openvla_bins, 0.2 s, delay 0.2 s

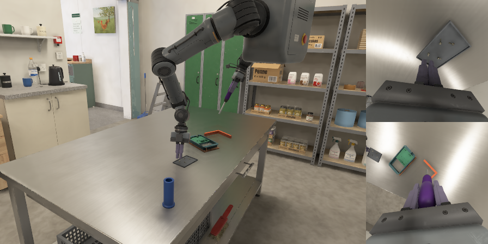R 316 -209 1557, -42 88 21, 1 -22 97, 34. L -20 174 1204, -8 100 2, 98 8 -17, 6. Base. Camera 561, 3 -96 -29

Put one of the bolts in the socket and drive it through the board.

128 128 128 128 128 128 66 128 130 128 128 128 128 22 128 128 128
